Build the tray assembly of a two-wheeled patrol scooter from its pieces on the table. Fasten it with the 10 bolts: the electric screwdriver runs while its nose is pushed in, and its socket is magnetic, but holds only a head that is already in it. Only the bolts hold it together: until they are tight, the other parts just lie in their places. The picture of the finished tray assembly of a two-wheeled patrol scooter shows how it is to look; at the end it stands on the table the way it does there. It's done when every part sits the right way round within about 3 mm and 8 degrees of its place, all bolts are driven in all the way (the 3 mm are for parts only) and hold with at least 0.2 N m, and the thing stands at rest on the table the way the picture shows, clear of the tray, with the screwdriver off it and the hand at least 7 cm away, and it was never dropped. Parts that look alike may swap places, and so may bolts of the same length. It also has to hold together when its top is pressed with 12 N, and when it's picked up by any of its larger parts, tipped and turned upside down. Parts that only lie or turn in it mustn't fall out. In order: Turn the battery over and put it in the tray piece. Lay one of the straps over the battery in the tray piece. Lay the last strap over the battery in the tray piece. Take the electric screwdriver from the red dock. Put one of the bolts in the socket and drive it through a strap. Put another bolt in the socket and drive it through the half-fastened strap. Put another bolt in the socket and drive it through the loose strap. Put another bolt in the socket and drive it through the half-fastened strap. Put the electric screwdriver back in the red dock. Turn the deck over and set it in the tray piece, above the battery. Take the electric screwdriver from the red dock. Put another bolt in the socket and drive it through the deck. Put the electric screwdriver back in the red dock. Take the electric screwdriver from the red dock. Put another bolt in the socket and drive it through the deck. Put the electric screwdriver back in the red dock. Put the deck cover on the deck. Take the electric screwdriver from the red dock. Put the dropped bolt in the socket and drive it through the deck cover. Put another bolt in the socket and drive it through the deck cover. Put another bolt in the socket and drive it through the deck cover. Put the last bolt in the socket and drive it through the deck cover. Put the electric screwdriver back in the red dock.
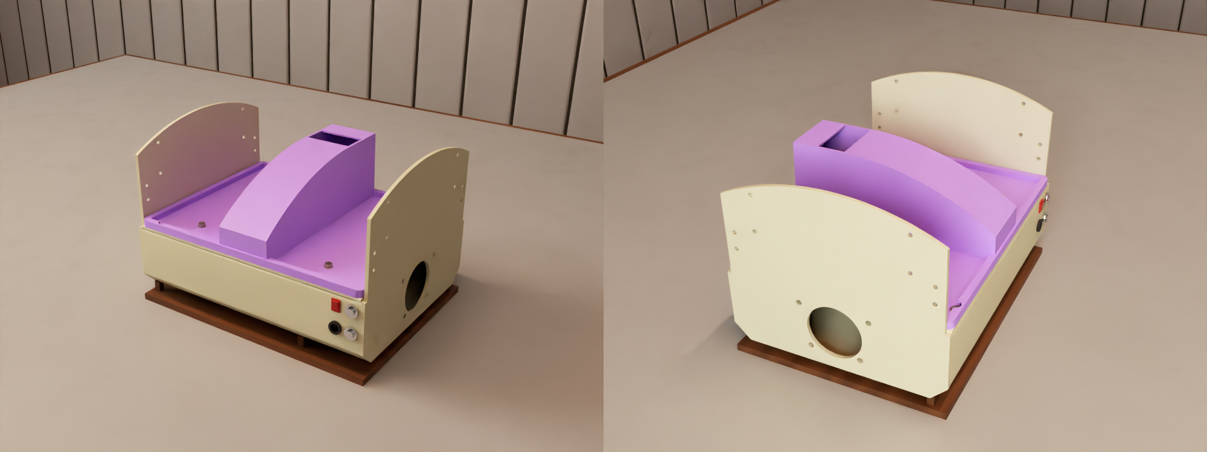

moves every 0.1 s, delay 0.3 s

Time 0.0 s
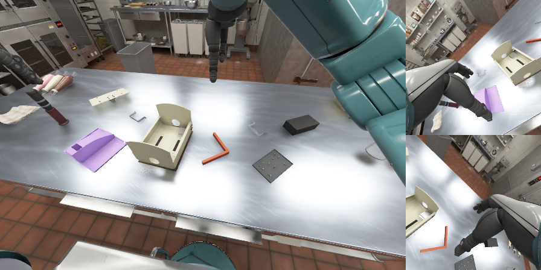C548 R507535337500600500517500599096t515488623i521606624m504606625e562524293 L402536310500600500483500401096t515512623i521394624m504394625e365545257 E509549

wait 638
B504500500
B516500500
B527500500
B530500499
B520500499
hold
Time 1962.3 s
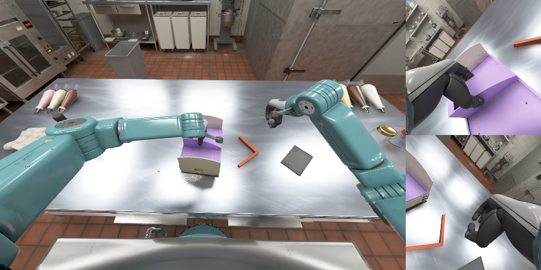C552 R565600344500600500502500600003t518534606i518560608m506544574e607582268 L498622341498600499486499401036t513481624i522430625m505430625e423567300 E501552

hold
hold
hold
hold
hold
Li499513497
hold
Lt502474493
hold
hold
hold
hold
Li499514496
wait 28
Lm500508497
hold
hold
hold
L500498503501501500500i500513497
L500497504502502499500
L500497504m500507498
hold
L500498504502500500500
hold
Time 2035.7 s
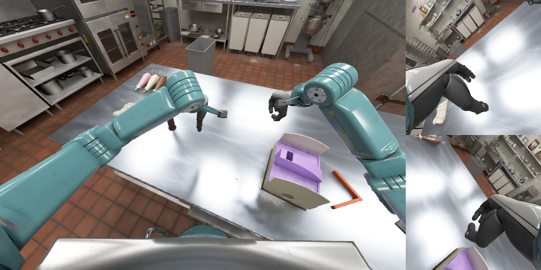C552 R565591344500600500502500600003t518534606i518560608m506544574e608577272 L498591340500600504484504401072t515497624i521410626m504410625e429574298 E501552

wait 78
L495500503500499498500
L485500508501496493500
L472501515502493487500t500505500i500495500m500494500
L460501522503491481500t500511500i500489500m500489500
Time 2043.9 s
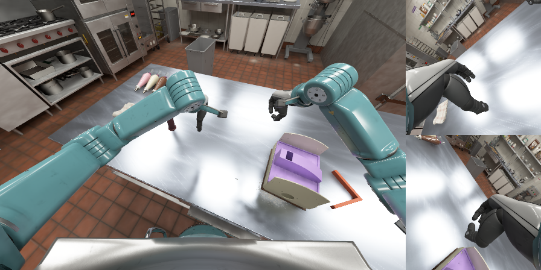C552 R565591344500600500502500600003t518534606i518560608m506544574e608577272 L498591340500600504484504401072t515497624i521410626m504410625e429574298 E501552

L454501526503490478500t500513499m500487500
L453501528503489477500t500508499i500492499
L453502528503489476500
L453502527503488476500e467509470
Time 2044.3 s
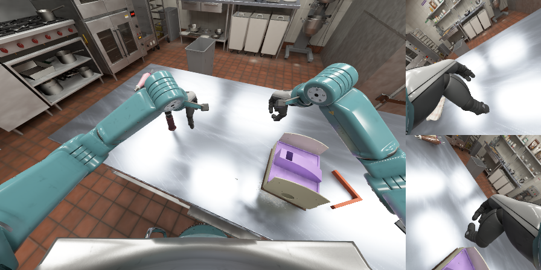C552 R565591344500600500502500600003t518534606i518560608m506544574e608577272 L488591346517598507494508400083t515502625i521403626m504404626e417579293 E501552

L454503527504488477500
L456505527504488477500
L457507527503489477500
L456506527503489477500
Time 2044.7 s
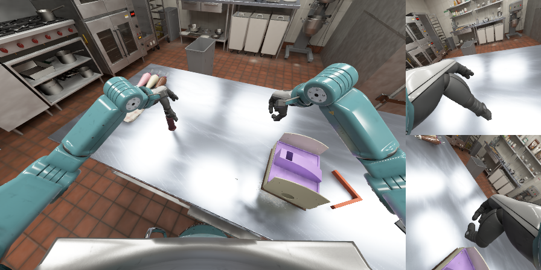C552 R565591344500600500502500600003t518534606i518560608m506544574e608577272 L469591359548586516514510402096t515510624i521397625m504396626e401584280 E501552

L460510524505488477500
L469519518506488477500
L481530511507489479500
L491538504507490483500
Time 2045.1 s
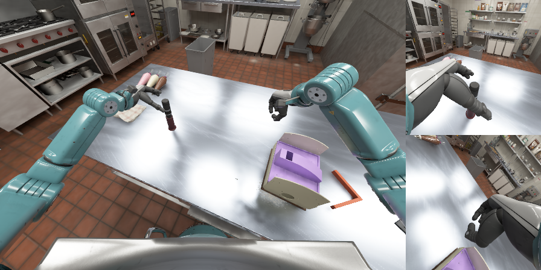C552 R565591344500600500502500600003t518534606i518560608m506544574e608577272 L451592371571564529533506406096t515510624i521397625m504396626e396587271 E501552

L498539499506492488500
L501532498
L501522499501498499500
L500510500
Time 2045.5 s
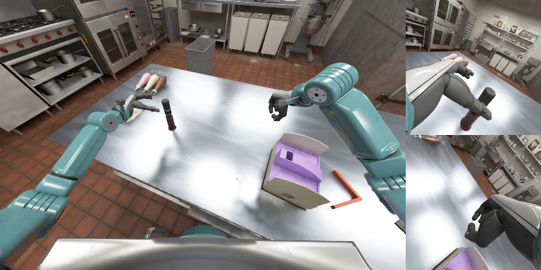C552 R565591344500600500502500600003t518534606i518560608m506544574e608577272 L442601377580540544548502412096t515510624i521397625m504396626e399595263 E501552

L501503500500500500500
hold
hold
hold
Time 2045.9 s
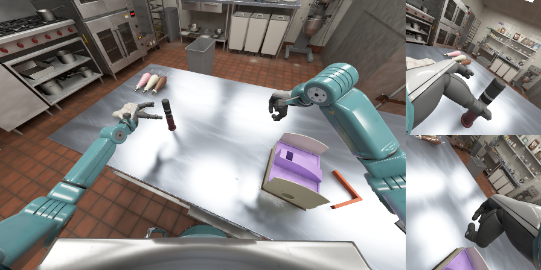C552 R565591344500600500502500600003t518534606i518560608m506544574e608576272 L442612377580532551553502415096t515510624i521397625m504396626e402598261 E501552

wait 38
L501500501
L509502505
L518504511
L525506515499500500500
L528506518
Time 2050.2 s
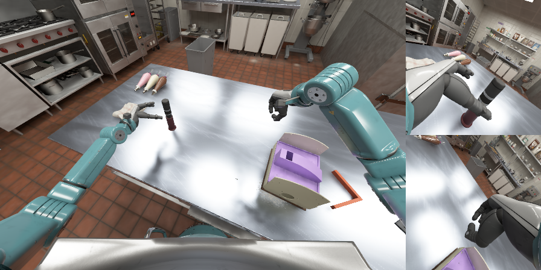C552 R565591344500600500502500600003t518534606i518560608m506544574e608577272 L442612377580532550553502415096t515510624i521397625m504396626e402598261 E501552

L530506519
L530506519t500496501i500501500m500502500
L526505516t500493501i500506500m500507500
L521503512i500507500m500510500
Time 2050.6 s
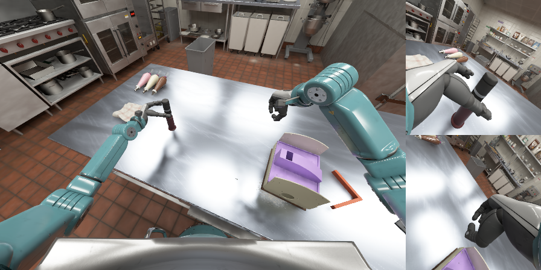C552 R565591344500600500502500600003t518534606i518560608m506544574e608576272 L452614383580532550552501415096t515510624i521397625m504396626e411599267 E501552

L515503509t500496500i500501499m500504500
L511503507t500497500i500501500m500503500
L507502503t500491501i500504501m500503500
Lt501477501i499515501m500508500
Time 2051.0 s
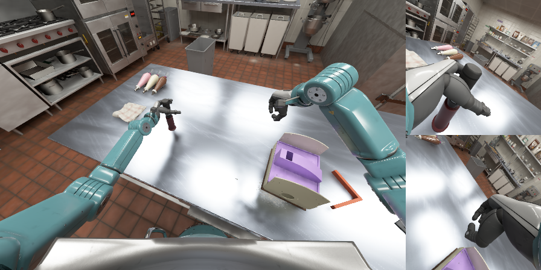C552 R565591344500600500502500600003t518534606i518560608m506544574e608576272 L462616389580532550552501415088t515505625i521403626m504400626e422599274 E501552

Lt502464498i499523500m500512499
Lt500508499i500496499m500498500
Lt499522498
Lt499530497
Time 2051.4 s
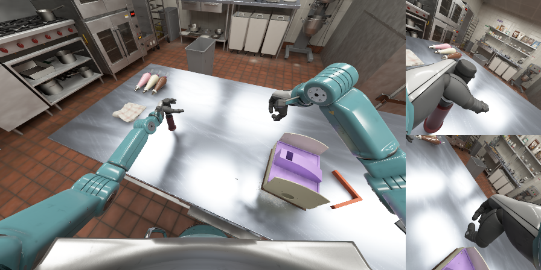C552 R565591344500600500502500600003t518534606i518560608m506544574e608576272 L466617391580532550553501415076t515498625i521407626m504406626e425598276 E501552

Lm500500499
Lt500502500i500503500m500505500
Lt500496501
Lm500505500
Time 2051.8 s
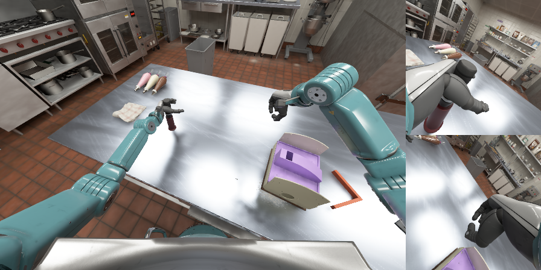C552 R565591344500600500502500600003t518534606i518560608m506544574e608577272 L466617391580532550553501415079t515501624i521407626m504406626e425598276 E501552

Li500503500m500505500
Lm500505500
Li500503499m500505500
Li500503500m500505500
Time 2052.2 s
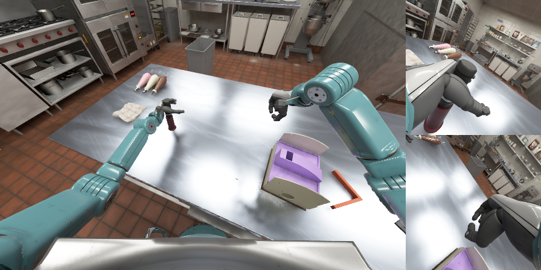C552 R565591344500600500502500600003t518534606i518560608m506544574e608577272 L466617391580532550553501415078t515504624i521410626m504411625e425598276 E501552

Li500504500m500505500
Li500505500m500505500
Lm500505500
Li500505500m500505500
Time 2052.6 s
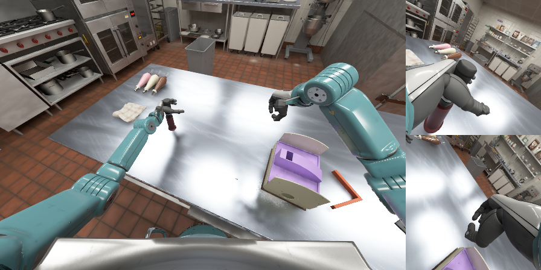C552 R565591344500600500502500600003t518534606i518560608m506544574e608576272 L466617391580532550553501415071t515502624i521414625m504418625e425598276 E501552

Li500505500m500505500
Li501505500m500505500
Li501505500m500505500
Li500505500m500505500
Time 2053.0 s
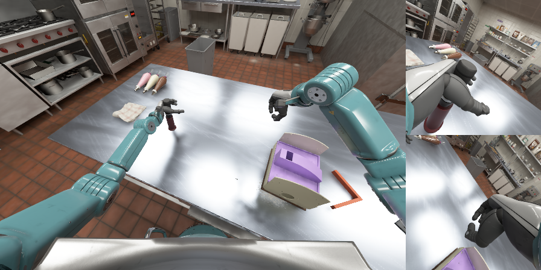C552 R565591344500600500502500600003t518534606i518560608m506544574e608576272 L466617391580532550553501415066t515502624i521418625m504423625e425598276 E501552

Li500505500m500505500
Li500505500m500505500
Li500505500m500505500
Li500505500m500505500
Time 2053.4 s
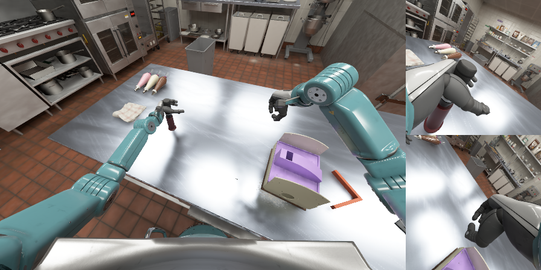C552 R565591344500600500502500600003t518534606i518560608m506544574e608576272 L466617391580532550553501415059t515502624i521426625m504430625e425598276 E501552

Li500505500m500505500
Li500505500m500505500
Li500505500m500505500
Li500505500m500505500
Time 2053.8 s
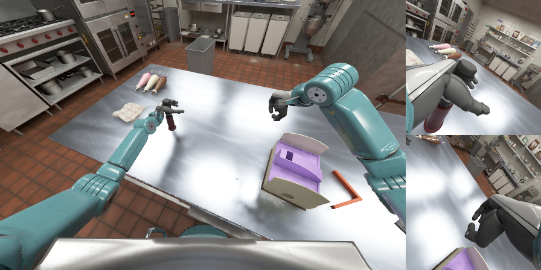C552 R565591344500600500502500600003t518534606i518560608m506544574e608577272 L466617391580532550553501415052t515502624i521432625m504437625e425598276 E501552

Li500505500m500506500
Li500506500m500506500
Li500506500m500505500
Li500506500
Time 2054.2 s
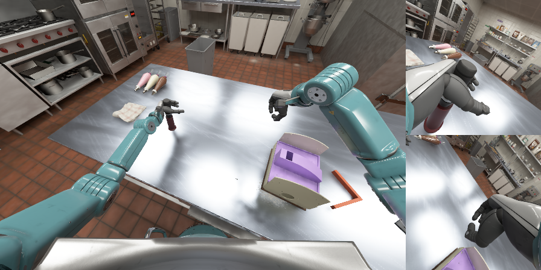C552 R565591344500600500502500600003t518534606i518560608m506544574e608577272 L466617391580532550553501415046t515502624i521438626m504443626e425598276 E501552

Li500506499
Lt500492501m500502499
Lt501477500i499511494m500507496
Lt502462496i498519489m501511493
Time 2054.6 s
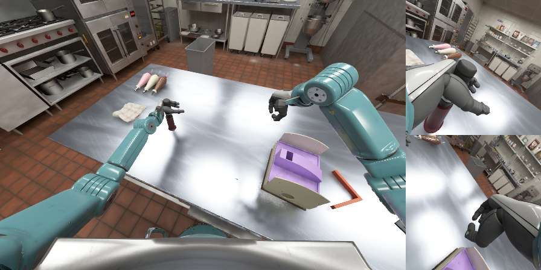C552 R565591344500600500502500600003t518534606i518560608m506544574e608577272 L466617391580532550553501415040t515502624i521445626m504449626e425598276 E501552

Lt503455489i497525487m501512493
Lt503466488i497520490m501511495
Lt503473488i498515492
Lt505472488i498515490
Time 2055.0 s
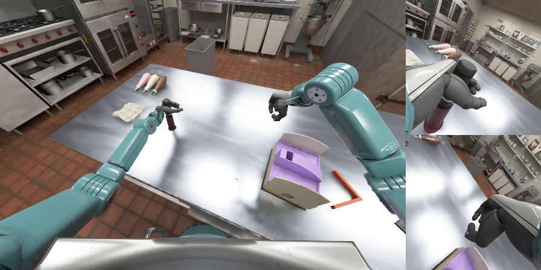C552 R565591344500600500502500600003t518534606i518560608m506544574e608577272 L466617391580532550553501415008t516480624i520459620m505456622e425598276 E501552

Lt505470487i498516489m500503499
hold
hold
Lt506469486i497517488
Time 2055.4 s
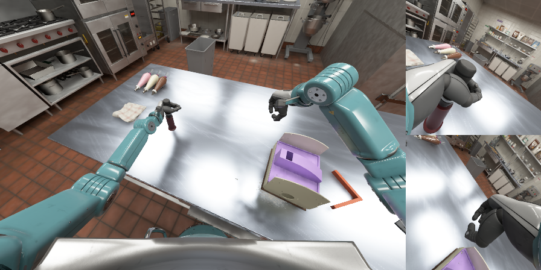C552 R565591344500600500502500600003t518534606i518560608m506544574e608576272 L466617391580532550552501415000t514470622i520464620m505464619e425598276 E501552

hold
hold
Li497518487
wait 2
Lt507469486
Lt503484495i498509494m500501499
Lt499500500i500501500m500501500
Lt500501500i500499500m500499500
L500501500t500501499i500499500m500498500
Lt500501499i499500499m500497500
Lt500502500i500499500m500496501
Lt500507501i501483503m500485503
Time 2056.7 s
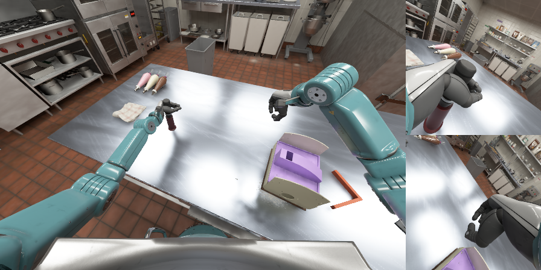C552 R565591344500600500502500600003t518534606i518560608m506544574e608576272 L466617391580532550552501415000t514472623i520461621m505464619e425598276 E501552

Lt501513502i501471504m500474505
Lt501519501i501467502m499473504
Lt501519501i500477502m499477503
Lt500508500i500489501m499486501
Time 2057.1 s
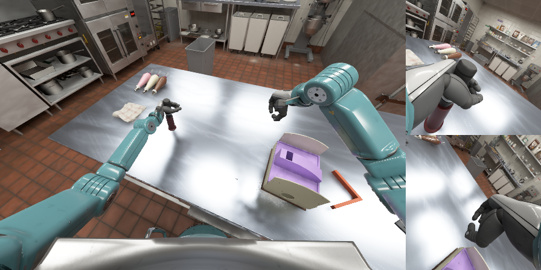C552 R565591344500600500502500600003t518534606i518560608m506544574e608577272 L466617391580533550553501415009t514477623i521452623m505453621e425598276 E501552

Lt500499500m500492501
Lt500494500
Lt500493500
Lt500494500
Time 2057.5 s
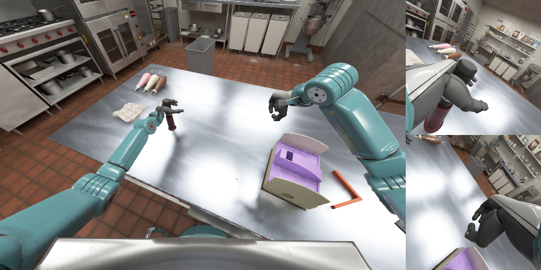C552 R565591344500600500502500600003t518534606i518560608m506544574e608577272 L466617391580532550553501415055t515495624i521424625m504426625e425598276 E501552

hold
hold
hold
hold
L499500499
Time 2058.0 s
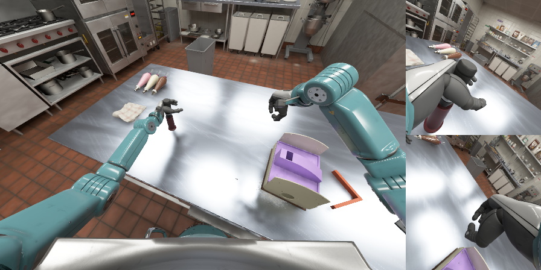C552 R565591344500600500502500600003t518534606i518560608m506544574e608576272 L466617391580532550553501415047t515486624i521423625m504424626e425598276 E501552

L496500497
L496500496
L500500498t500499500
L503501501t500497500
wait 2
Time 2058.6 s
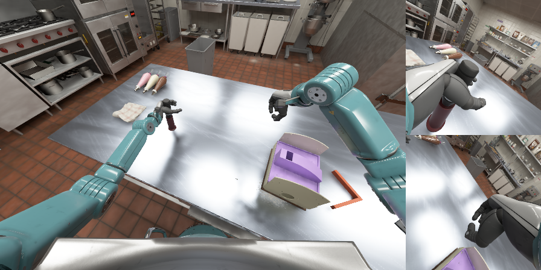C552 R565591344500600500502500600003t518534606i518560608m506544574e608576272 L465617390580532550553501415047t515486624i521423625m504424626e424599275 E501552

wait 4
Lt500496500i500504500m500505500
Li500505500
Lt500496500m500506500
Lt500496500i500505500m500506500
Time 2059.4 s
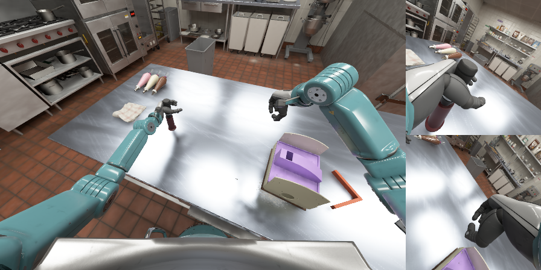C552 R565591344500600500502500600003t518534606i518560608m506544574e608577272 L466617390580532550553501415045t516483624i521423625m504424626e425599275 E501552

Li500505500m500506500
Lt499496500i500505500m500506500
Lt499496500i500505500m500506500
Lt500496500i500505500m500506500
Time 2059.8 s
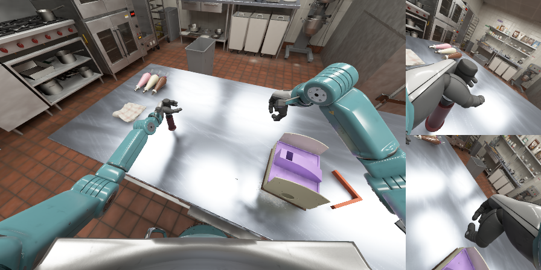C552 R565591344500600500502500600003t518534606i518560608m506544574e608576272 L466617390580532550553501415034t516479624i521429625m505431626e425599275 E501552

Lt500496500i500505500m500506500
Lt500496500i500505500m500506500
Lt500495500i500505500m500506500
Lt500498500i500505500m500506499
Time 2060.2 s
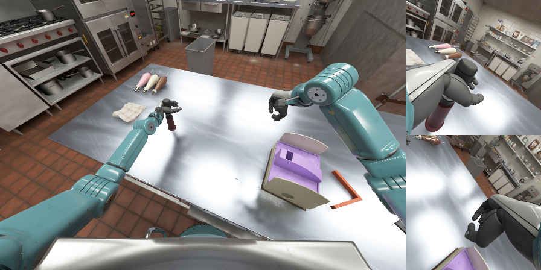C552 R565591344500600500502500600003t518534606i518560608m506544574e608577272 L466617390580532550553501415022t515474624i521436625m505438626e425599275 E501552

Lt500501500i500505500m500506499
Li500505500
Li500505500
Lt500497499i500503499m499500500
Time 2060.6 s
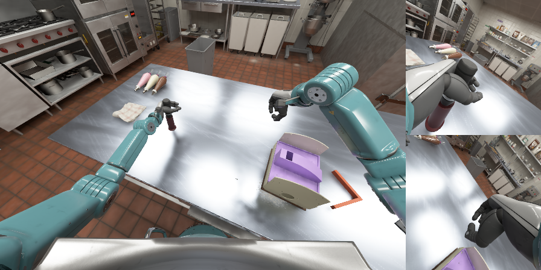C552 R565591344500600500502500600003t518534606i518560608m506544574e608577272 L466617390580532550553501415011t515470624i521442625m505446626e425599275 E501552

Lt501484496i499508496m500503498
Lt503471489i499516491m500508495
Lt505462481i498522487m501512493
Lt505469483
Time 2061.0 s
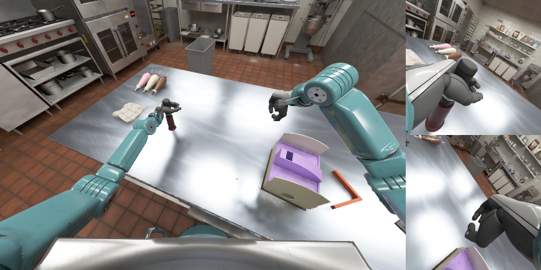C552 R565591344500600500502500600003t518534606i518560608m506544574e608576272 L466617390580532550553501415007t515471624i521447625m504450625e425599275 E501552

Lt506469483i500521488m501508496
Li498522488m501509496
Lt505470483i497523487m501510495
Lt505470483i497524487m501510495
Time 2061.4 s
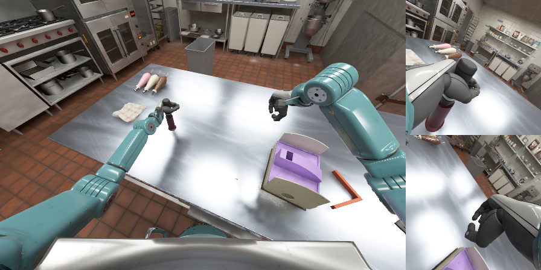C552 R565591344500600500502500600003t518534606i518560608m506544574e608577272 L466617390580532550553501415000t515458621i520451623m505455622e425599275 E501552

Lt506469482i497525486m501510495
Li497526486
Lt506468482m501510494
Li497527485
Lt506467481i497527484
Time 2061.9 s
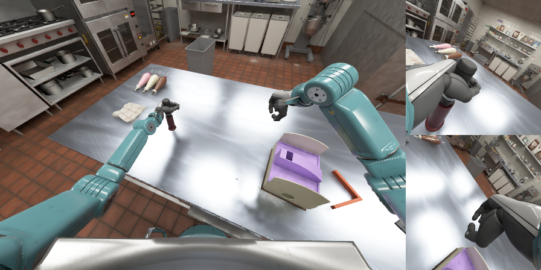C552 R565591344500600500502500600003t518534606i518560608m506544574e608577272 L466618390580532550553501415000t515457621i521452624m505457623e425599275 E501552

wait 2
L500499500
L501494499
L501489499
L500481500502500499500
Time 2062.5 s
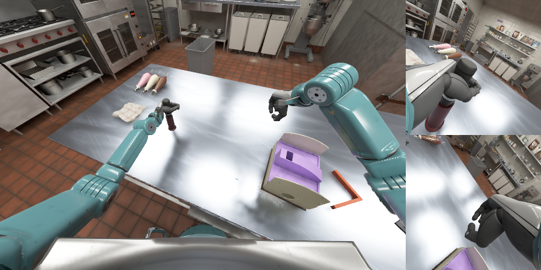C552 R565591344500600500502500600003t518534606i518560608m506544574e608576272 L466618390580532550553501415000t515457622i521452625m505458623e424598275 E501552

L498475500503500498500
L497471501504500497500i496527484
L498468501504500497500
L499462501
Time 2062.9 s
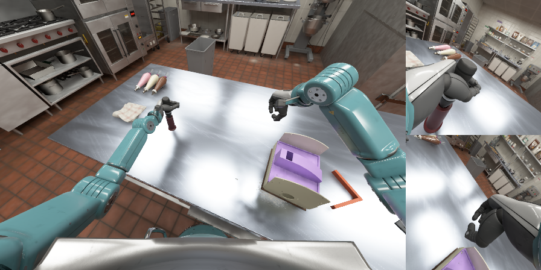C552 R565591344500600500502500600003t518534606i518560608m506544574e608576272 L466615390580532550553501415000t515457622i521452625m505458623e425599274 E501552

L500456501501500500500e503496505
L501452500e498493508
L502452499e493491510
L500454499
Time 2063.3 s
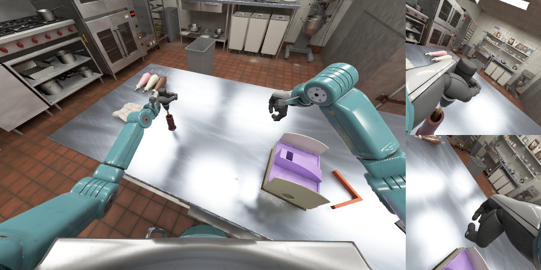C552 R565591344500600500502500600003t518534606i518560608m506544574e608576272 L465600391582525552553504415000t515457621i522452625m505458623e425599274 E501552

L499456498
L499464499
L499474500
L499486500
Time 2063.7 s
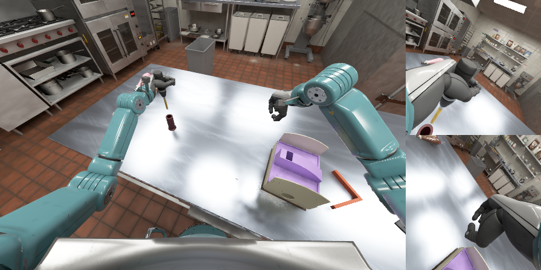C552 R565591344500600500502500600003t518534606i518560608m506544574e608577272 L466580390582525552553504415000t515457621i522452625m505458623e424596278 E501552

hold
Li496528484
hold
Li496528483
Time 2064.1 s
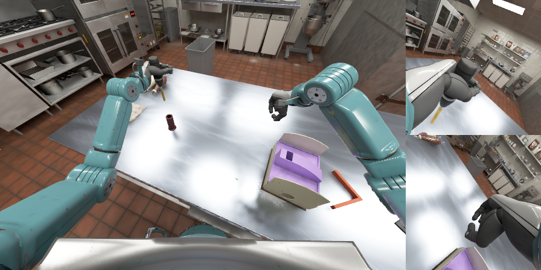C552 R565591344500600500502500600003t518534606i518560608m506544574e608576272 L465568390582525552553504415000t515457621i522452625m505458623e424593282 E501552

hold
hold
hold
hold
hold
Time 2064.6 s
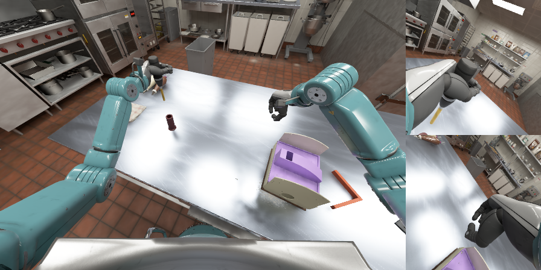C552 R565591344500600500502500600003t518534606i518560608m506544574e608577272 L465568390582525552553504415000t515457621i521452625m505458623e424593282 E501552

hold
hold
hold
hold
Li496528483
hold
hold
hold
hold
hold
hold
hold
hold
hold
hold
hold
hold
hold
hold
hold
hold
Lt507468482
hold
hold
hold
hold
Lt507467481
Li496529482
hold
hold
hold
hold
hold
hold
hold
hold
hold
hold
hold
hold
hold
hold
hold
hold
hold
hold
hold
hold
hold
hold
hold
hold
hold
hold
hold
hold
Lt507468482
hold
hold
hold
hold
hold
hold
hold
hold
hold
hold
hold
hold
hold
hold
hold
hold
hold
hold
hold
hold
Li496530481
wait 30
Lt508468482
hold
hold
hold
R499500499
R497501499499499501500
R495503498498498502500
R492504497497498503500e501498500
R489505495496497504500
R486505493495496506500e501498501
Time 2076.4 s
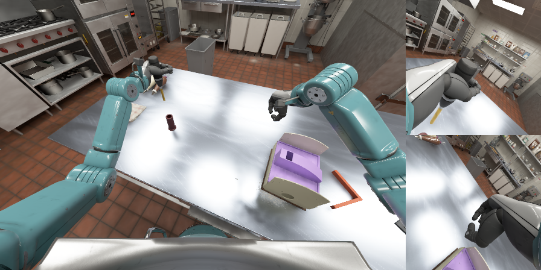C552 R564591344500600500501500600003t518534606i518560608m506544574e608577272 L465568390582525552553504415000t515457622i521452625m505458622e424593282 E501552

R484507492494495507500
R482507490493495508500e501498501
R479508488492495509500e501497501
R478507486491495510500e501497502
